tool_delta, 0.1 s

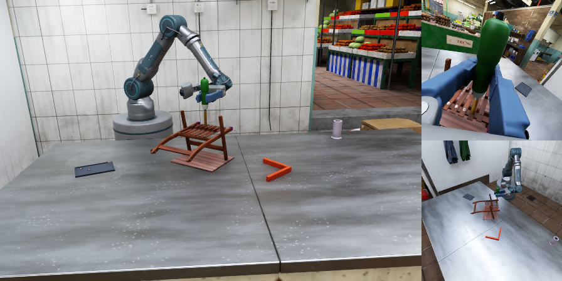R -53 285 1393, -40 7 -91, -92 -1 40, 25. Base. Camera 534, -1 32 95, 100 3 0

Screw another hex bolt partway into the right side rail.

R498500500500500501475
